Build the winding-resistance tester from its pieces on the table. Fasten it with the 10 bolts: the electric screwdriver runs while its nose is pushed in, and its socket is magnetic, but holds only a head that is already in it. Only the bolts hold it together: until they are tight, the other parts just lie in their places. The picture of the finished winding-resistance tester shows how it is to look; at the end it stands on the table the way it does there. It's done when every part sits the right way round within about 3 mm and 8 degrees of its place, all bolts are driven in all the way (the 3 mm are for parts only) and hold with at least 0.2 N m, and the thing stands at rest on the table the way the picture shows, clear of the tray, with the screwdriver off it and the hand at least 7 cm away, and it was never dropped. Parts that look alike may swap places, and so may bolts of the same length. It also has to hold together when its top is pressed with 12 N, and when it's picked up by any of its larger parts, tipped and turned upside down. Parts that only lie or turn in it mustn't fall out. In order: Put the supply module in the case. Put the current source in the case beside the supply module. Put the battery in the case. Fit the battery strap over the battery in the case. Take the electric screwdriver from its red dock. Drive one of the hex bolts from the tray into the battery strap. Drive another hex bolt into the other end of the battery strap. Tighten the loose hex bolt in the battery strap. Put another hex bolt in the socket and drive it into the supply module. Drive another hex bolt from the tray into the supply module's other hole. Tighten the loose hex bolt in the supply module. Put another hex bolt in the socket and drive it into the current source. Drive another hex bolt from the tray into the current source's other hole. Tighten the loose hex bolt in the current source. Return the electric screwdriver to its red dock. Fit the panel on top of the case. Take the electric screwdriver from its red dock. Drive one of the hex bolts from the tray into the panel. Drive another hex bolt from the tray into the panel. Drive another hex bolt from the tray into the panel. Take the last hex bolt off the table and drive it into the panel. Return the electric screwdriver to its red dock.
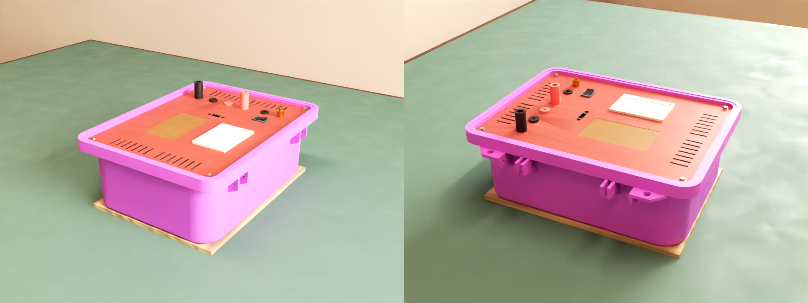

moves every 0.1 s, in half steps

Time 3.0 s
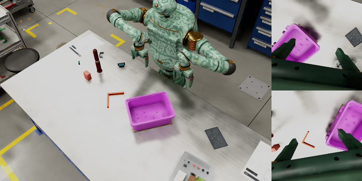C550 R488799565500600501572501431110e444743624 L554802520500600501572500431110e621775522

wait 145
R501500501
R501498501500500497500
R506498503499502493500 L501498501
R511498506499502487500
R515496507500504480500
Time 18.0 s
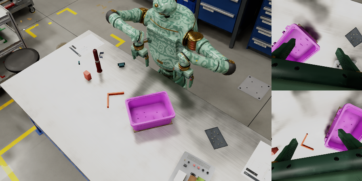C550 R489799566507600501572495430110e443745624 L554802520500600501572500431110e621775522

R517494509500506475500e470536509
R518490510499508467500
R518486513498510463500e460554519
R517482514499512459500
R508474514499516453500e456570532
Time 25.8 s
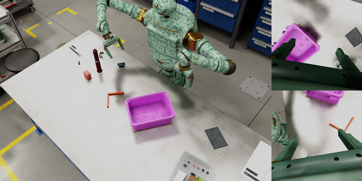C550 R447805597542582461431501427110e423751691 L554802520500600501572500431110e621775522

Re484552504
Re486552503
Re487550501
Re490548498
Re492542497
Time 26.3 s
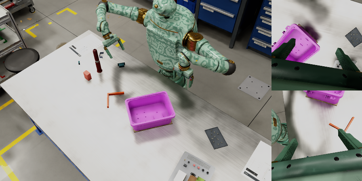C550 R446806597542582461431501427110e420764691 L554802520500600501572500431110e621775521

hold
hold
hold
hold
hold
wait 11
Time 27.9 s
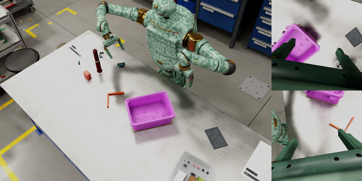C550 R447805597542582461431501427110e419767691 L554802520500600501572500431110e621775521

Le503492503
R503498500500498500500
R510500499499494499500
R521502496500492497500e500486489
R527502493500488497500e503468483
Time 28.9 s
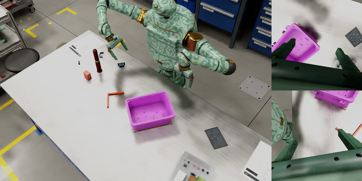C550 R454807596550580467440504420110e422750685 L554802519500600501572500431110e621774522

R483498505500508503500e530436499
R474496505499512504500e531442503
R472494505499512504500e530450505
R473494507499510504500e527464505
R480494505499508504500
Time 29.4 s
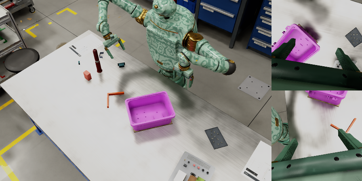C550 R447806597544581461432501426110e430736686 L554802520500600501572500431110e621775522

R490498504e508488503
hold
hold
R501500499
hold
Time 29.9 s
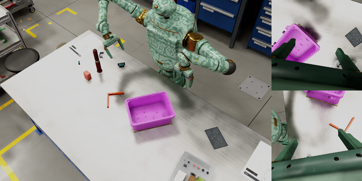C550 R447806597543581461432501427110e431735686 L554802520500600501572500431110e621775522

R500498500
hold
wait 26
Re491516508
Re477540517
Re471556519
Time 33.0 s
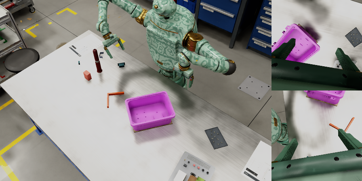C550 R447805597543581461432501427110e429739688 L554802519500600501572500431110e621775522

Re471560517
R501500501e474560514
Re477556511
Re479556507
Re482554504
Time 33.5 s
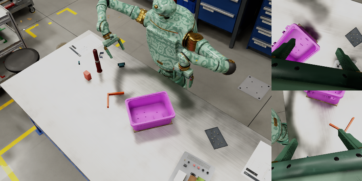C550 R447805597543582461432501427110e422754691 L554802519500600501572500431110e621774522

Re484552501
Re489550500
Re490548498
Re490548496
Re493536496
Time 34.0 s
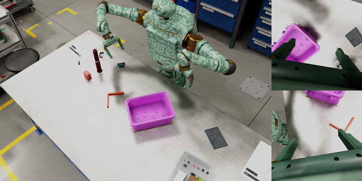C550 R446805597543582461432500427110e419767691 L554802519500600501572500431110e621774522

hold
hold
hold
hold
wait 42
R500498500500502500500
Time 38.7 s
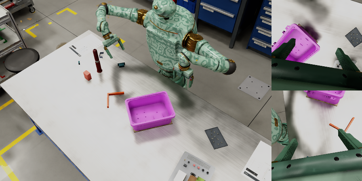C550 R447805597543581461432501427110e419770691 L554802520500600501572500431110e621774522

R499494499499506499500
R497490497497508497500e503492509
R494486497497510494500
R493480496496514490500e505486514
R493476493495518489500
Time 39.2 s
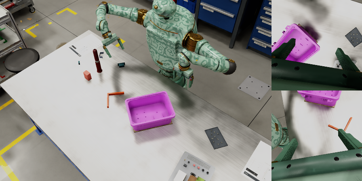C550 R446803596543579456427502432110e419768693 L554802520500600501572500431110e621774522

R493472493493522487500e508484520
R489470491492526486500e511482526 Le500502500
R483462491489528483500e514482529
R480458491488530479500e515488530
R476448490485534473500e518486533 Le500498500
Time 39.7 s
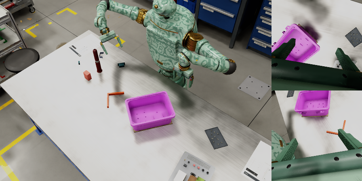C550 R441793594541567439412510453110e422763700 L554802520500600501572500431110e621774522

R472442491484538469500e518488536
R466436491481542466500e518492536
R461432494478542463500e519498537
R452428496477544459500e521502539
R445424501474544453500e521506539
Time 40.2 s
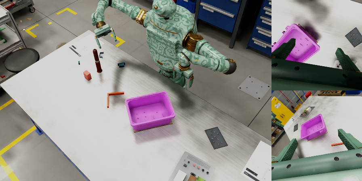C550 R431776592531541414408536484110e427762709 L554802519500600501572500431110e621774522

R440420508470544449500e519512537
R433420514467544446500e518518536
R428422520464544440500e518522533
R420428527461542437500e515528530
R416434531460538433500
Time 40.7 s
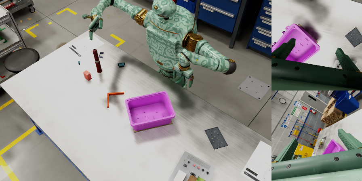C550 R414757595507506400433574499110e432767719 L554802520500600501572500431110e621774522

R415442538459536431500
R414456541459532429500
R416468540457528427500
R417484538457526427500e499534501
R423498533460524427500e494536494 Le500502500
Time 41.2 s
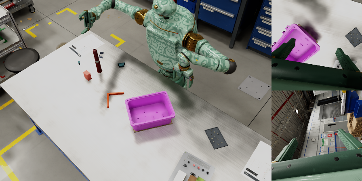C550 R389745606466474409497596473110e433776722 L554802519500600501572500431110e622772522

R432512527463520427500e489536489
R438528513466518427500e486532483
R449526505467516432500e485522479
R463536499473514434500e482518476
R472542491476512437500e482514473
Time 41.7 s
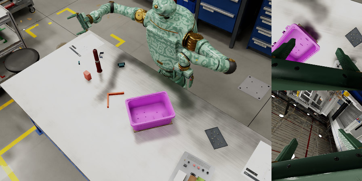C550 R374751610437481425548567443110e430783717 L554802520500600501572500431110e621773522

R480546483480510442500e481508471
R489546480484510446500e481502471
R499544479488510450500e482498470
R506538477491510453500e484492469
R510536479495508457500e483488471
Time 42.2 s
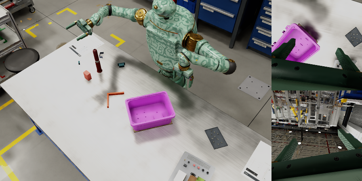C550 R371763604426505433566528430110e425784709 L554801519500600501572500431110e621773522

R512536480498508463500e485486473
R513532482501510469500
R516524488502510473500e489482477
R517520492502508476500
R514516495503508480500e493480484
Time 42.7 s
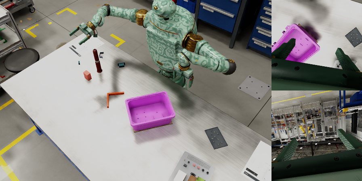C550 R374771600425525438565509425110e421780702 L554802520500600501572500431110e621774522

R513518496505508482500
R511512497503508486500e496482487
R510510499503506489500
R508506500503504492500
R507506502503504494500e499490496
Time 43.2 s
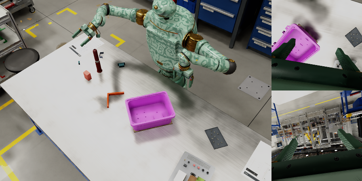C550 R378775599426538444561503421110e420776699 L554802520500600501572500431110e621774522

hold
hold
R501500501501500499500
hold
R500498500
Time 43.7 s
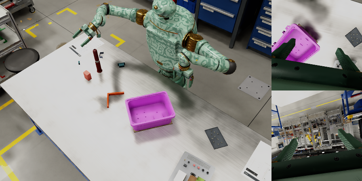C550 R378775599426539446560503420110e420775699 L554802520500600501572500431110e621774522

hold
hold
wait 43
R499506504500502497500
R496518513503502492496
R491534525506506483500
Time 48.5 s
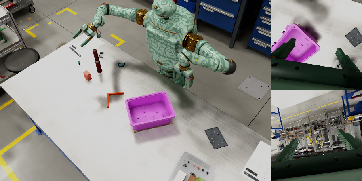C550 R378777600426542447559502419109e421775699 L554802519500600501572500431110e621774522

R487552538510510473493
R481570552513512465500
R476584565516514459494
R475588569518518455500
R476588568521520455494
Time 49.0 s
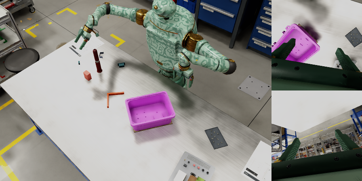C550 R372797614439570462548494412096e422777704 L554802520500600501572500431110e621774522

R479588568522522457500
R479588568520522458494
R478586569520522461500
R476582570519520465494e496502490
R476580568516516473500
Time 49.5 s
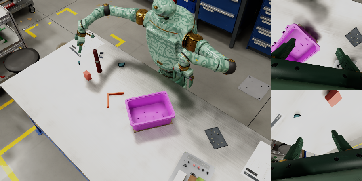C550 R365822635468594489526498404078e421779702 L554802520500600501572500431110e621774522

R478580563513510482497
R475584560509506489500
R471582556
R471584550
R474584545
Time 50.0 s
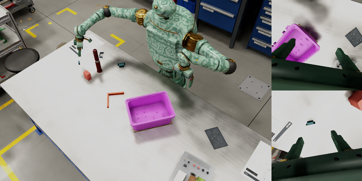C550 R358846650475597495523501403075e422783704 L554802520500600501572500431110e621773522

R475578532
R476570521
R481552512
R489532505
R496514501
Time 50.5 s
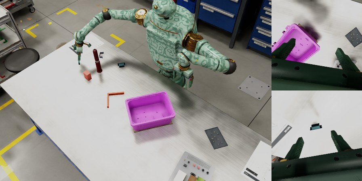C550 R353861654475597495523501403075e422788701 L554802520500600501572500431110e621773522

R500504500
hold
hold
hold
hold
hold
hold
R500500500
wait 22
R500500500500502500496
R499506501
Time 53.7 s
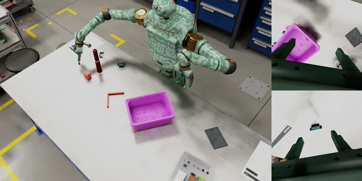C550 R353861654475597495522501402070e422789701 L554802520500600501572500431110e621773522

R496516501500500500494
R493526501
R493534501499500501495
R492542500
R490544498
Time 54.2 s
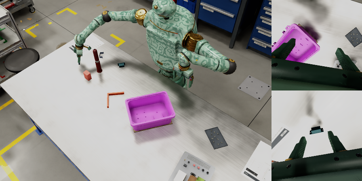C550 R351869654474596495522500402059e421792697 L554802520500600501572500431110e621773522

R489538500e493512476
R492530500
R493522501
R496518501
R497512500
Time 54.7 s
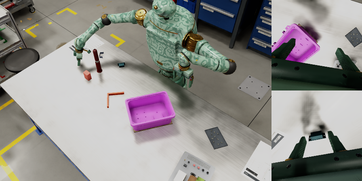C550 R348877654474596494522500402059e420796692 L554802520500600501572500431110e621774522

R500506500
hold
hold
R501500501500500500474
R500500500
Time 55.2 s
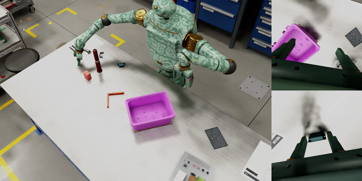C550 R348878654474596494522500402044e420796692 L554802520500600501572500431110e621774522

hold
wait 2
R500498500
R500496500
R500490500
R501482499
